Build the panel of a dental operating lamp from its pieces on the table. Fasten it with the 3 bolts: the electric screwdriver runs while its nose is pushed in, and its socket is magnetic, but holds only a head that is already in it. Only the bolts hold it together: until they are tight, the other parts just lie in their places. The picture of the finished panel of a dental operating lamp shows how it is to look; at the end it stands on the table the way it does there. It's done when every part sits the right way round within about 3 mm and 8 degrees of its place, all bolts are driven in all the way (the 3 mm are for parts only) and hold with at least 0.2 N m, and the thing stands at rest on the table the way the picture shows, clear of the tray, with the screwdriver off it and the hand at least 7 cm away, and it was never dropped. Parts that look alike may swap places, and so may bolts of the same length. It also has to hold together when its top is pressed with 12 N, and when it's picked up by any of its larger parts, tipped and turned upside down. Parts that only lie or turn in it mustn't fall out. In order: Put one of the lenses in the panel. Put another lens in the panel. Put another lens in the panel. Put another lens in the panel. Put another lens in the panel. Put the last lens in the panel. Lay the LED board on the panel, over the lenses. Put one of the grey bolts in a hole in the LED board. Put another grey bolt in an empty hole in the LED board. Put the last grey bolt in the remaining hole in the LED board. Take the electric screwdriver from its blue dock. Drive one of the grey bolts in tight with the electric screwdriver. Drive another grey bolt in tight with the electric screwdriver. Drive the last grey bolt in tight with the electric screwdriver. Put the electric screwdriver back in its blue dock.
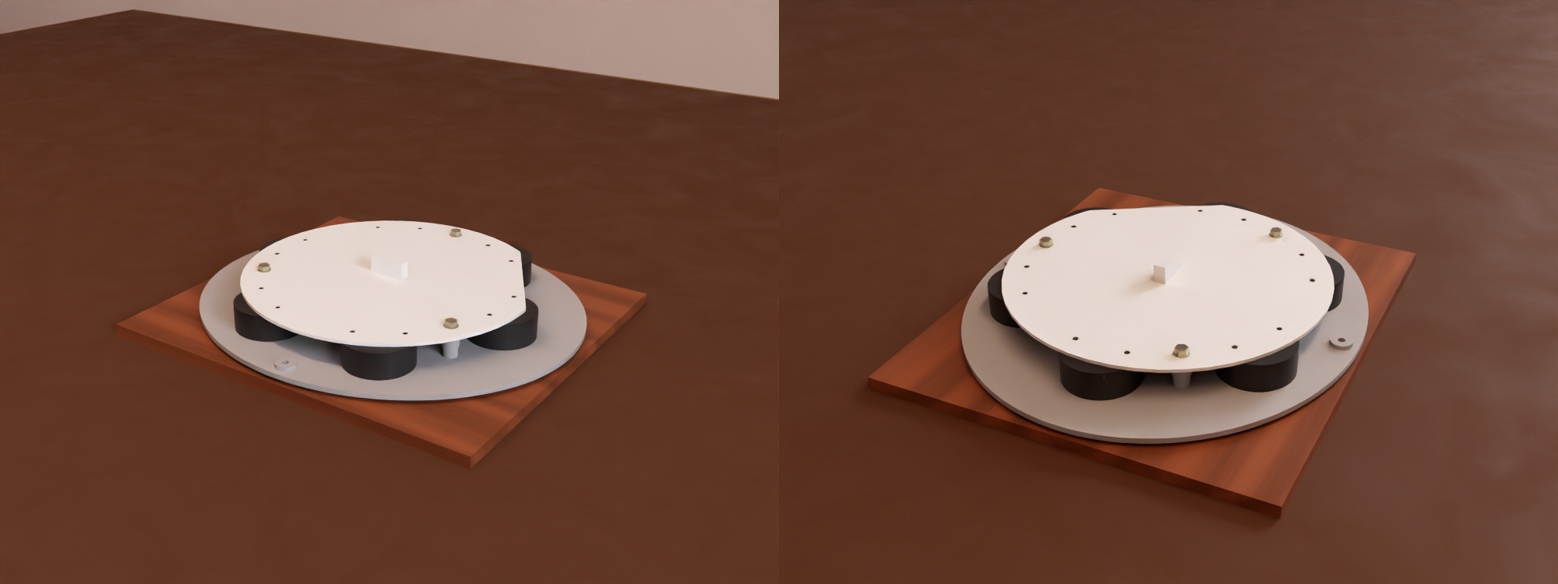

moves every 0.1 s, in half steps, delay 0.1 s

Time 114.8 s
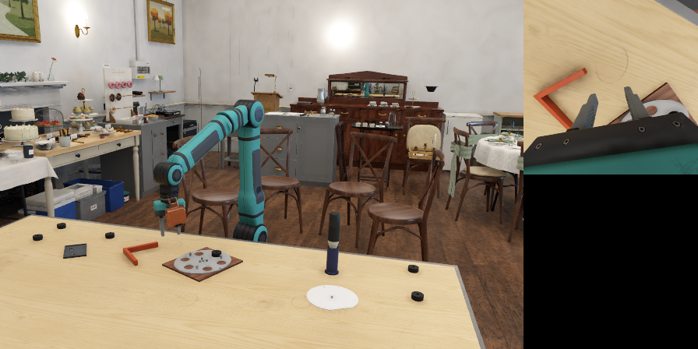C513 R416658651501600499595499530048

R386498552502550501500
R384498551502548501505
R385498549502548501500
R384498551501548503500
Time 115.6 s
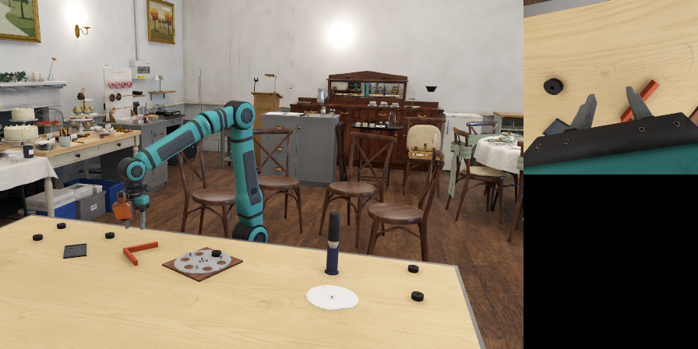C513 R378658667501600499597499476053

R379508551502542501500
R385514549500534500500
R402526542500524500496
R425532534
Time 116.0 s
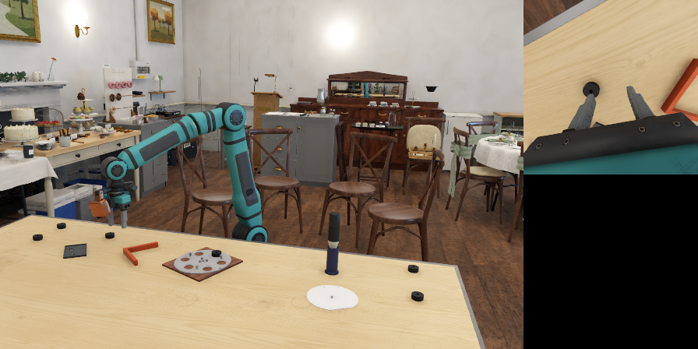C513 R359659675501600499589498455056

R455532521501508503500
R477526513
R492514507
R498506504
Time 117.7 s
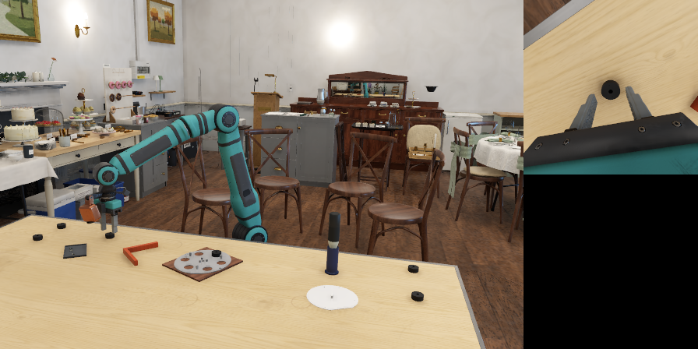C513 R351665678500600499587499450052

R504506502
R504514502500500500496
R504522502
R501524503
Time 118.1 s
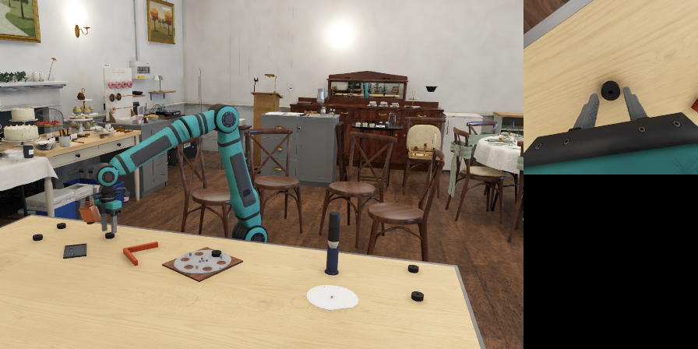C513 R351667678500600499587499450044

R501524503
R501516503
hold
R501500503500500500503
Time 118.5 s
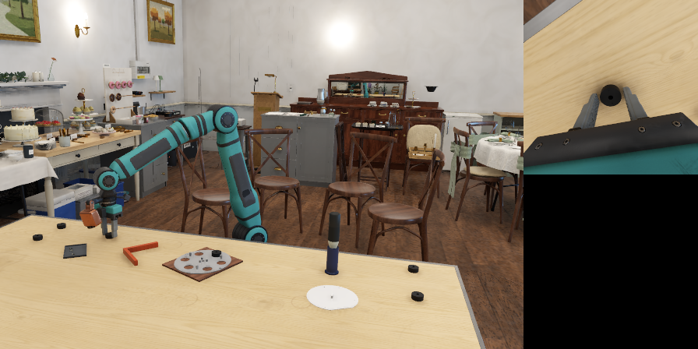C513 R351671679500600499587499450044

hold
R502498501500500500496
hold
hold
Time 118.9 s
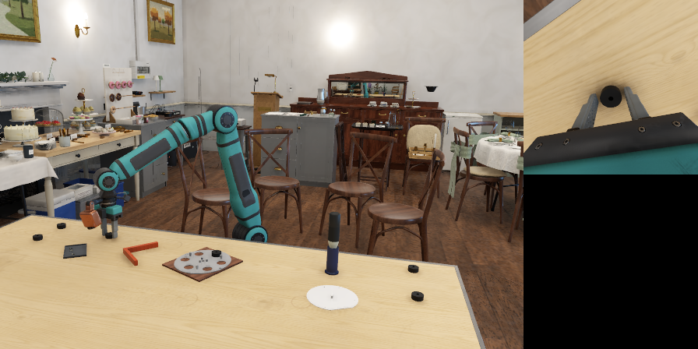C513 R351671679501600500587499450042

R501496503500500500496
hold
R501496503500500500496
hold
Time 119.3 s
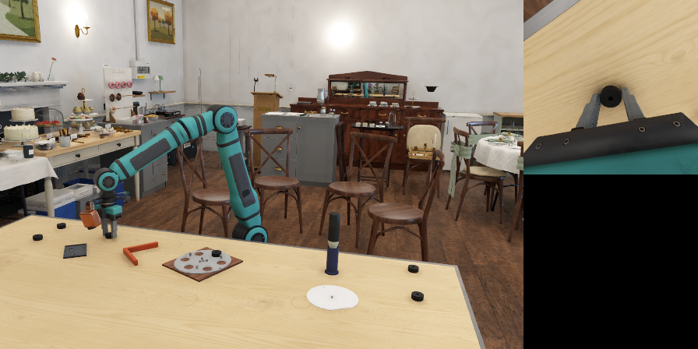C513 R351671679501600500587499450035

R502498501500500500496
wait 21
R502490501
R502478501
R508458498499498502500
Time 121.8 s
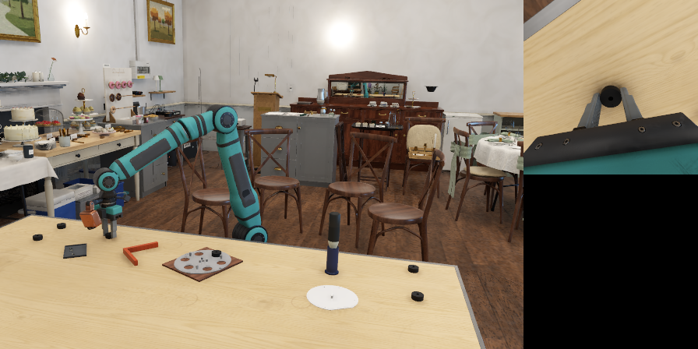C513 R352671678501600500587499450035

R518440492
R537436477499496502500
R558440463498496499500
R581452446498492499500
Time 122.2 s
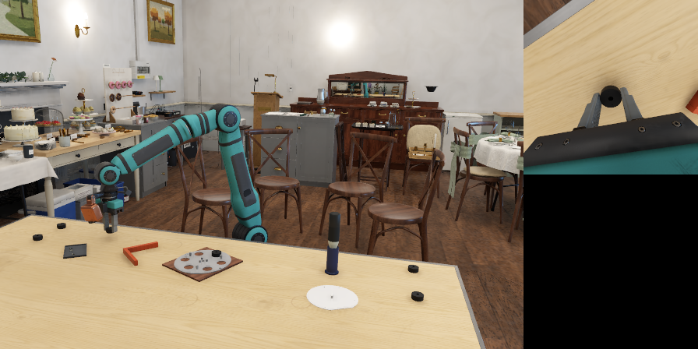C513 R355662676500600499587500451035

R599464435498490499500
R610476427500486500500
R615486426500486500500
R615492426498486499500
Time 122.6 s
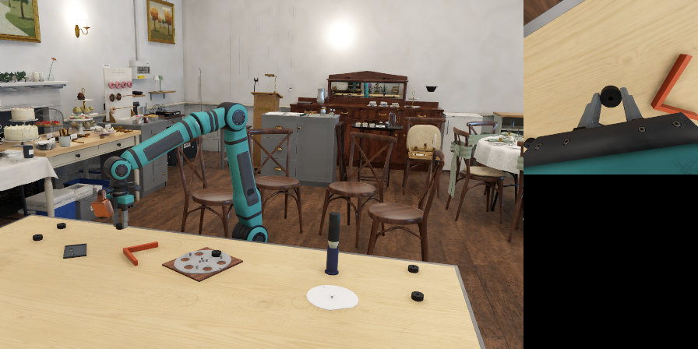C513 R368657667500600499590500456035

R617496427498484499500
R617498427498484499500
R618498425498484499500
R616496424498486499500
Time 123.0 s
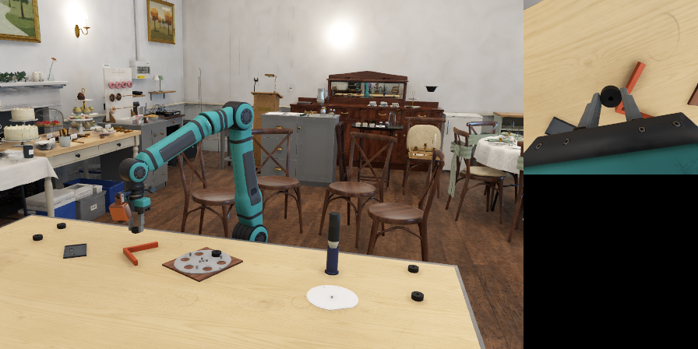C513 R389656653500600500594500465035

R616496424499486497500
R615498426499486497500
R615500426499484497500
R616502424498484499500
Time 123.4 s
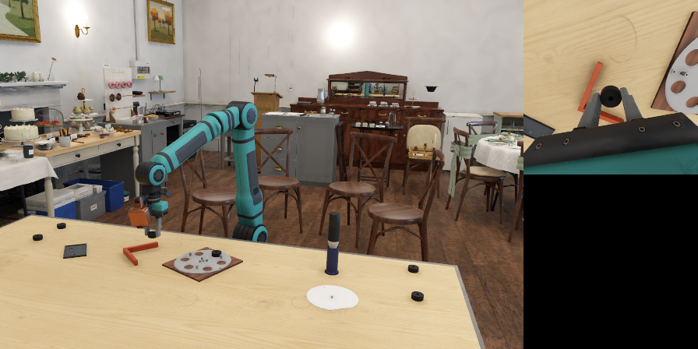C513 R408656641500600500596500472035

R616504424498486499500
R612512427498488499500
R605520432498490499500
R586534446
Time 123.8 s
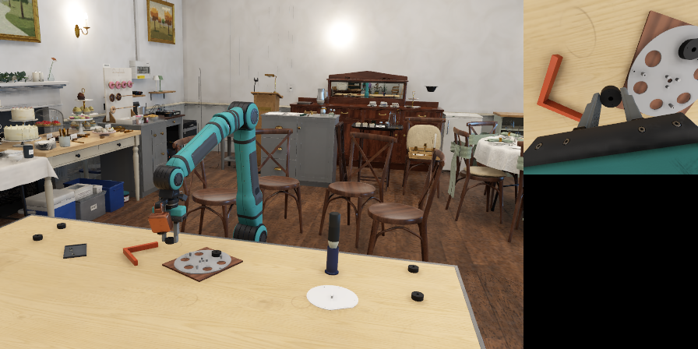C513 R426657629500600499598500480035

R562544461
R536544479
R519538490
R508522498
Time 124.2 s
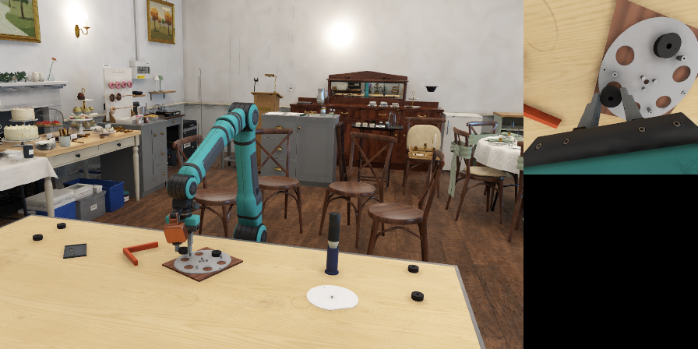C513 R435663623500600499598500482035

hold
hold
hold
hold
hold
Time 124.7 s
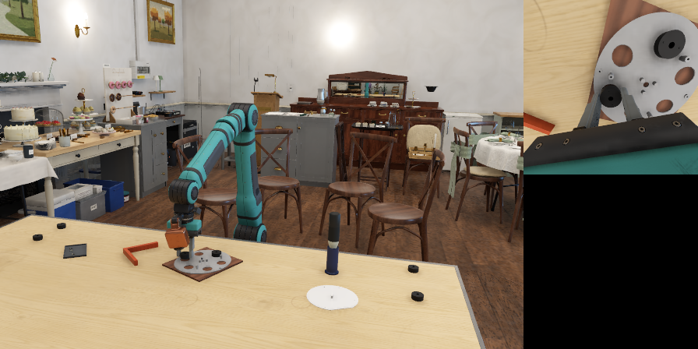C513 R436667622500600499598499482035

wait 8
R502500501500498500500
R500502500
R500504500
R499506502
R501504503
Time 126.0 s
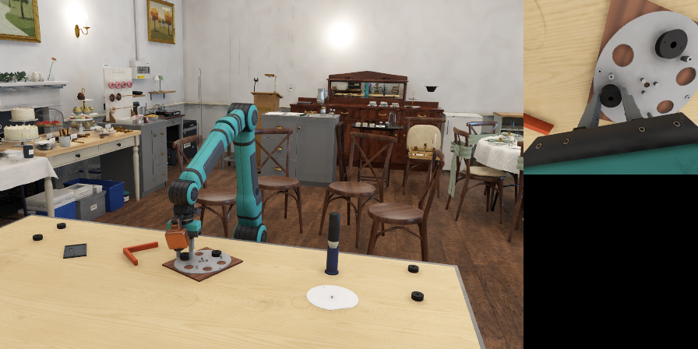C513 R436668622501600499599499483035

R502504501
hold
R504500502
R503500504
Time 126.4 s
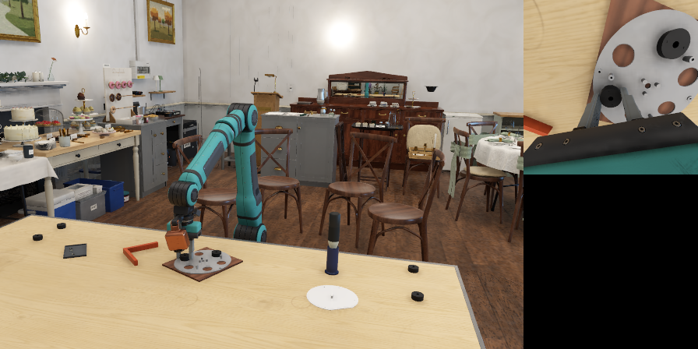C513 R436668622501600499599499483035

hold
R501500503
hold
hold
hold
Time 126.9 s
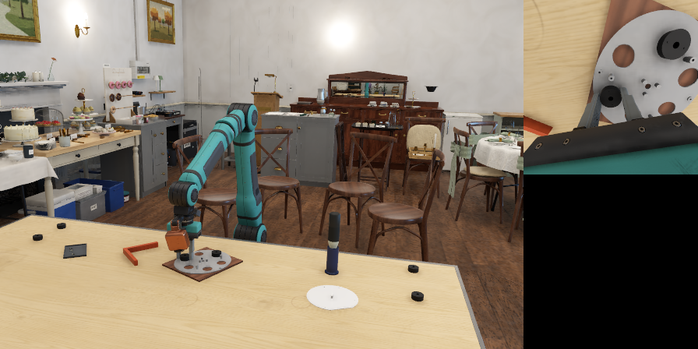C513 R436669622501600499599499483035

R502498501
hold
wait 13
R501498503500500500515
R501498503500500500509
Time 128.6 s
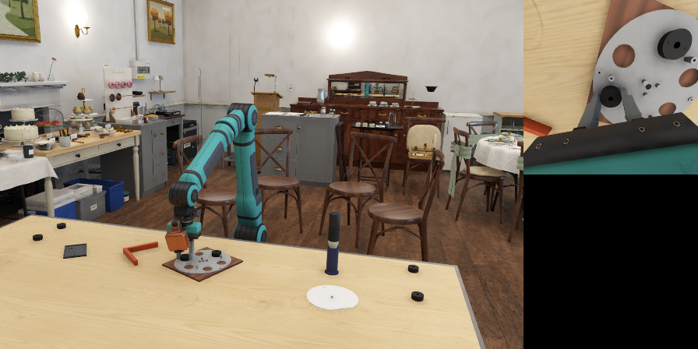C513 R436669622500600499599499483047

hold
R502498501500500500496
R502498501
hold
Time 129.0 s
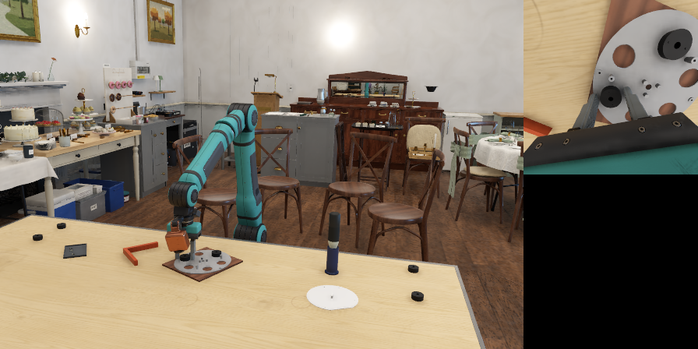C513 R436669622501600499599499483046

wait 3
R501498503500500500503
hold
R501498503500500500497
hold
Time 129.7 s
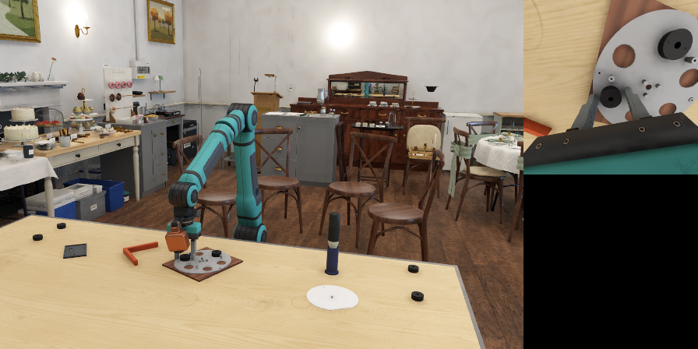C513 R436669622501600499599499483049

hold
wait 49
R502492501
R502482501
R496466503
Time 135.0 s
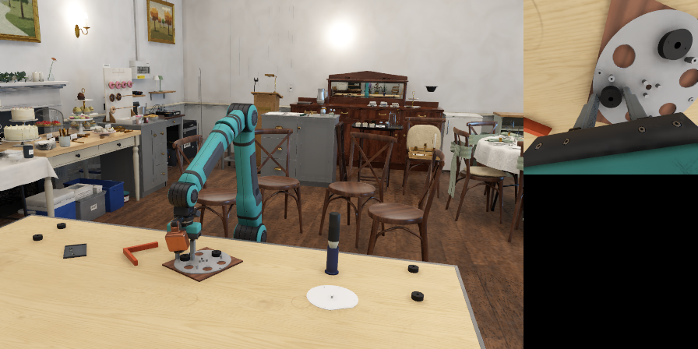C513 R436668622501600499599499483044

R485448506
R460442515
R427446526500498500500
R397460535500496500504
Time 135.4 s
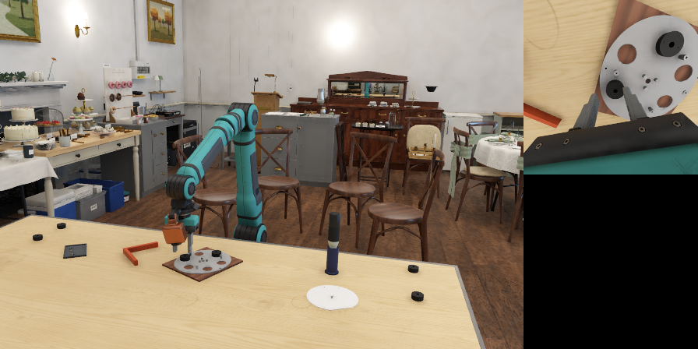C513 R431661624501600499599499483044

R378474541500492500500
R369484545500490500500
R365492548502488501500
R364494549501488503500
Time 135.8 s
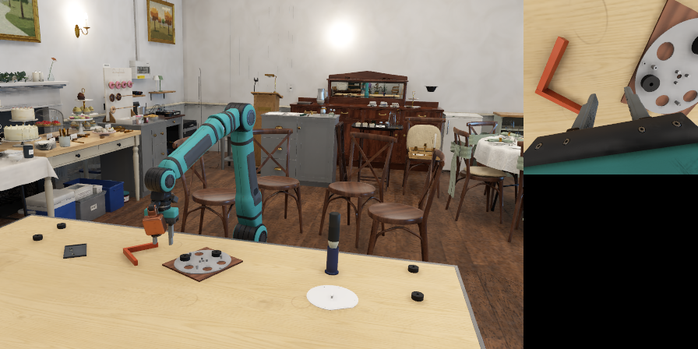C513 R410658630502600499599498488048

R362496548501488503500
R362498548501486503500
R361500547499486502503
R362498548499486502500
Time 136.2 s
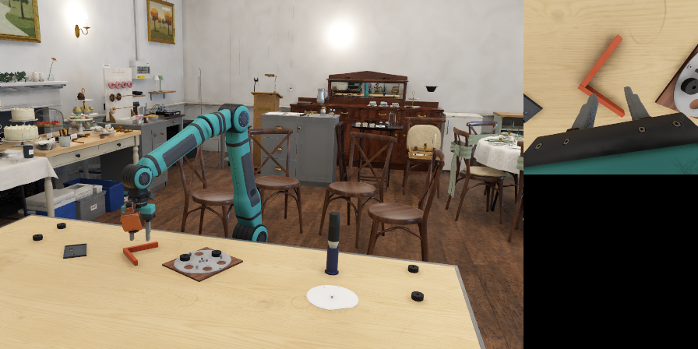C513 R388657637501600499600499495051

R363498547502486501497
R363496547502486501500
R364496545502486501500
R365498548501488503500
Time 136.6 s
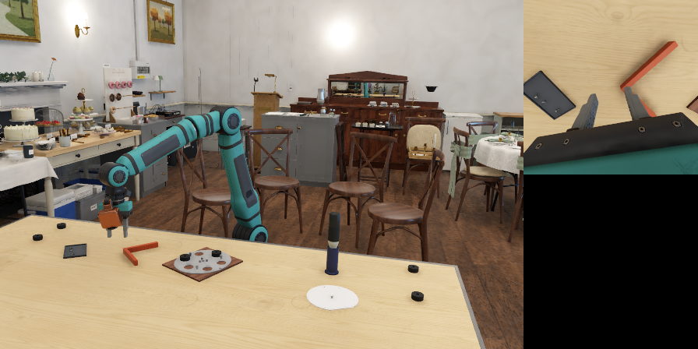C513 R365657645502600499600499503048

R365498548501488503500
R363498547499488502500
R362500546500486500500
R363500547500486500505
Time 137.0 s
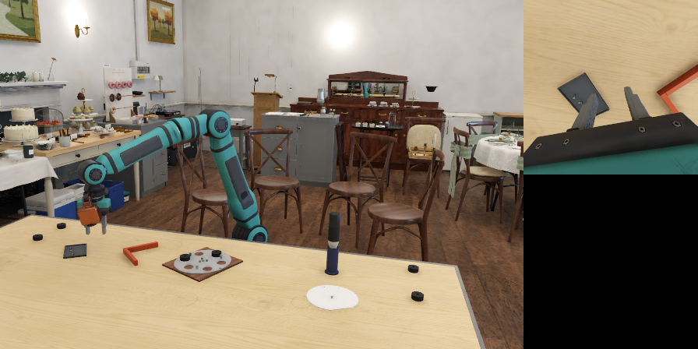C513 R346657651501600499600499509048

R363500547501486503500
R363500547501486503500
R363500547501486503500
R363498547500488500500
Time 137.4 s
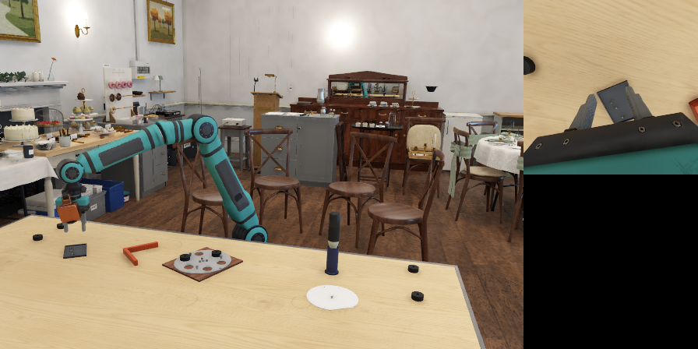C513 R321658659501600499598499518053

R363496547499488502500
R364500545500490500500
R366506546501490503500
R377516543
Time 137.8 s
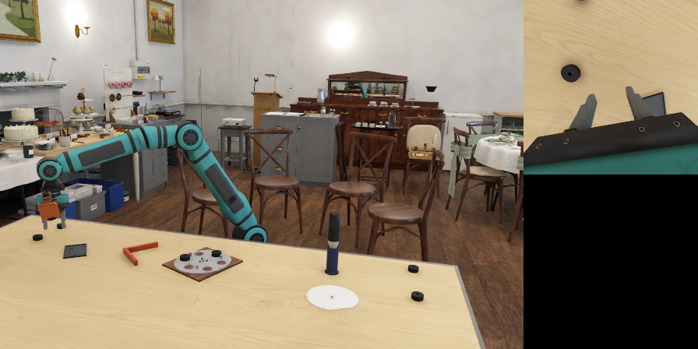C513 R301658665501600499597499524053

R396526537
R424532527
R455534516500498500500
R479526509
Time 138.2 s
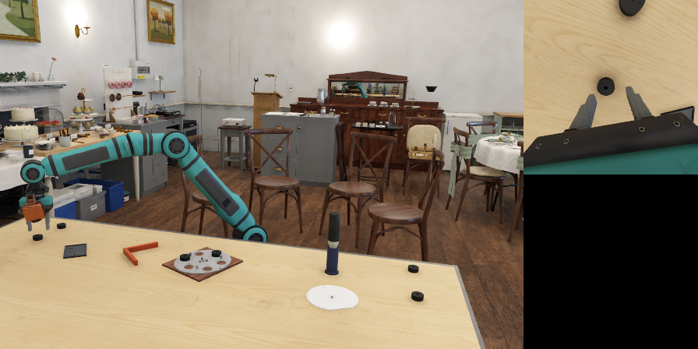C513 R284664671501600499597499526053

hold
hold
hold
hold
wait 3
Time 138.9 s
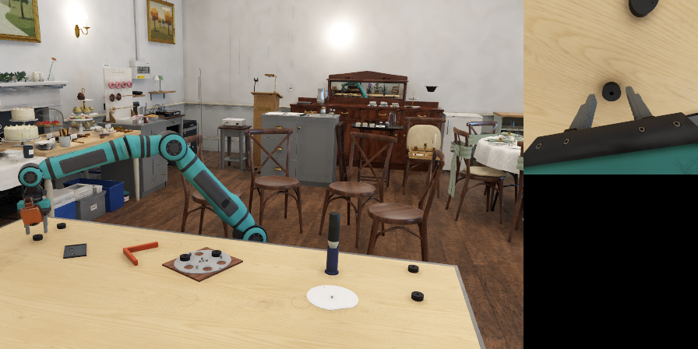C513 R283666671501600499596499527053

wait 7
R502498501500500500496
R502502501
R503506499499500502496
R504514500
R504520500
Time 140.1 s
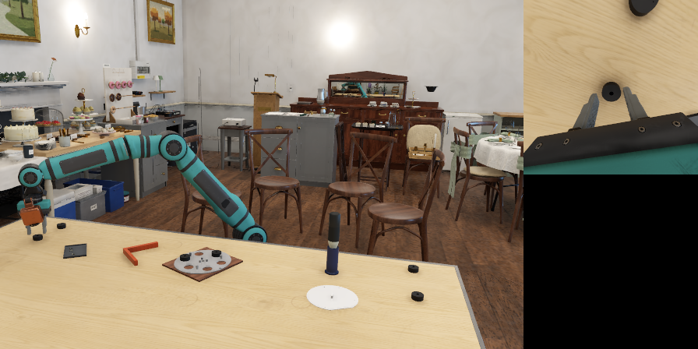C513 R283666671501600499596499527045

R504522502
R502520501
R502512501
R502504501500500500503
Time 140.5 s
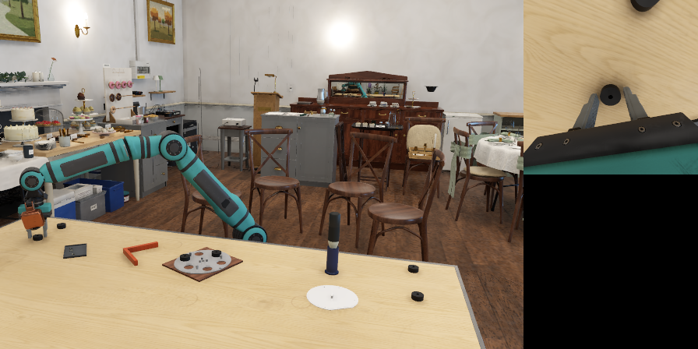C513 R283670671500600499596500527045

hold
R501496503500500500496
hold
R501496503500500500496
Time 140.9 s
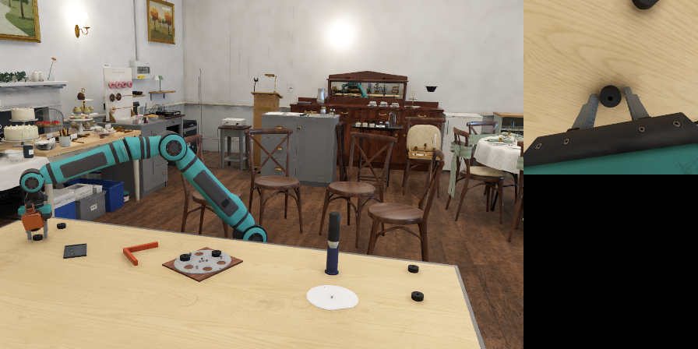C513 R283671671500600499596500527044

hold
R502498501500500500496
hold
R502496501500500500496
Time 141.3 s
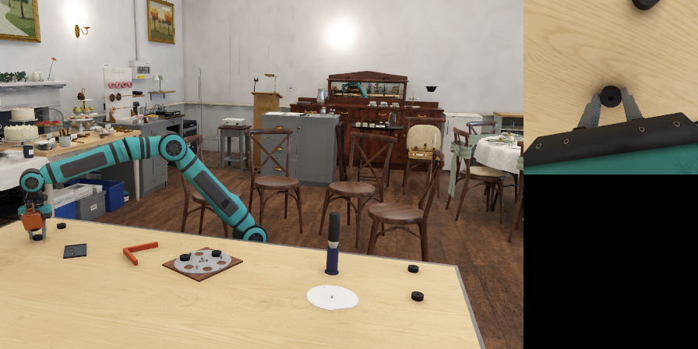C513 R283671671500600499596500527036

hold
hold
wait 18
R501490503
R502478501
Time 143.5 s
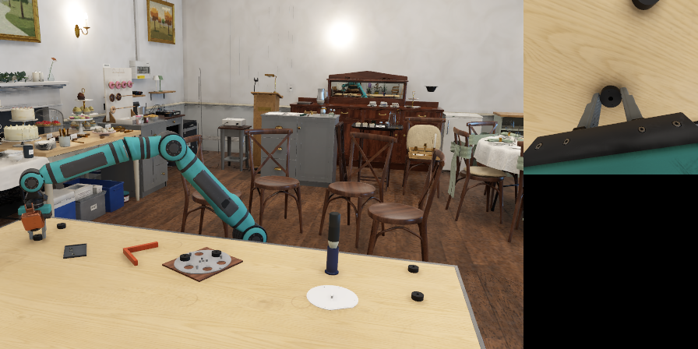C513 R283671671501600499596500527035

R510458499
R523442494
R550434484500498500500
R577438471500496500500
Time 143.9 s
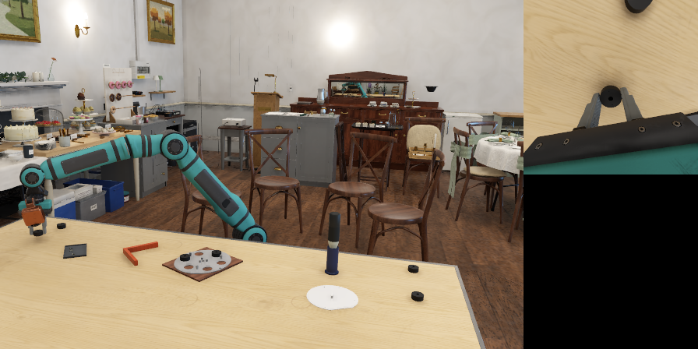C513 R285665670500600499596500527035

R602452459500494500500
R619466453500490500500
R627480450500488500500
R629488451498486499500
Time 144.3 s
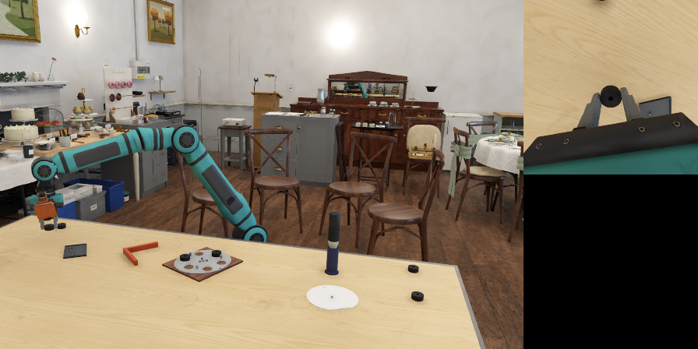C513 R304657662500600500595500531035

R627492450498486499500
R627494450498484499500
R627496450498484499500
R629496451498484499500
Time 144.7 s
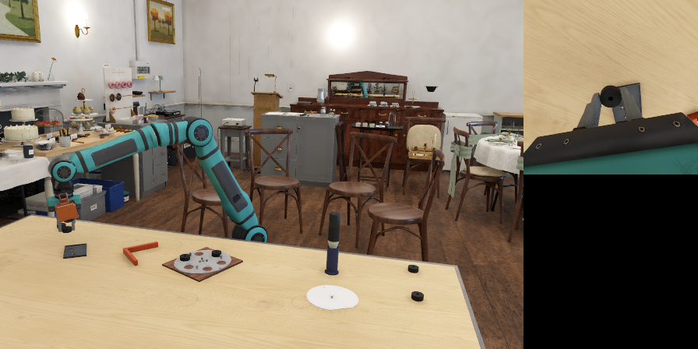C513 R324657654500600499592500539035

R629498451498484499500
R630498450501484498500
R630496450501484498500
R630498450501484498500
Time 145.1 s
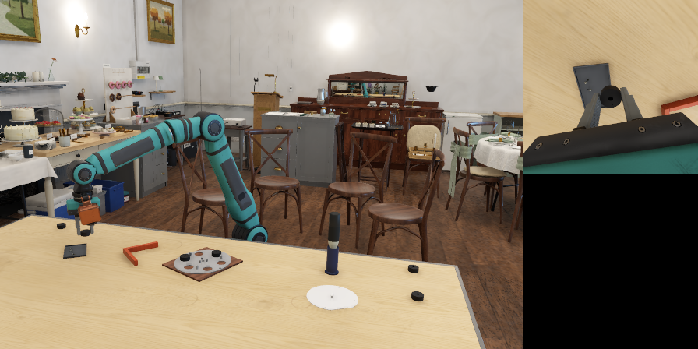C513 R345657645500600500588500547035

R630496450498484499500
R627498450498482499500
R627498450498482499500
R627498450498484499500
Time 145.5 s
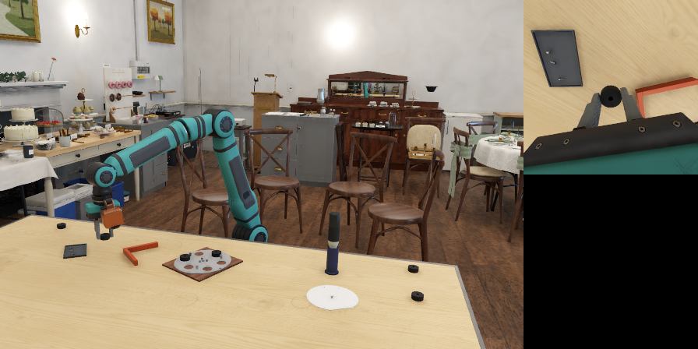C513 R363657638500600499584500555035

R627496450498484499500
R629496451498484499500
R629494451498484499500
R629496451501484498500
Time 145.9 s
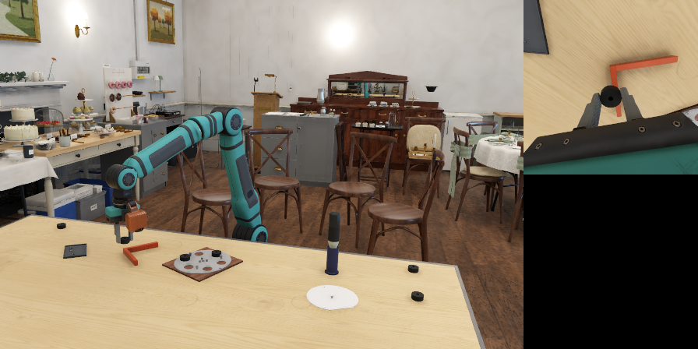C513 R384657630500600499578500562035

R629496451501484498500
R629496451501484498500
R630496452498484499500
R629496451498484499500
